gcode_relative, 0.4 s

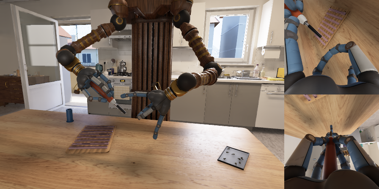R 639 -94 239, -2 76 -65, -63 49 60, 22, tips 0 -25 178, 20 -2 178, 2 17 178, -20 4 177. L 636 61 144, -2 -77 -64, -100 2 1, 0, tips 0 7 162, 126 0 172, 0 -8 162, -129 0 171. Base. Camera 1362 241 408, -96 -21 -20, -22 98 1

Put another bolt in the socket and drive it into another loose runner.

T1 G91 G1 X-4.6 Y12.4 Z5.2 A4.1 B1.6 C-1.3 S6.7
T2 G91 G1 X0.5 Y-14.2 Z-0.6 A0.0 B0.2 C-0.1 S0.0
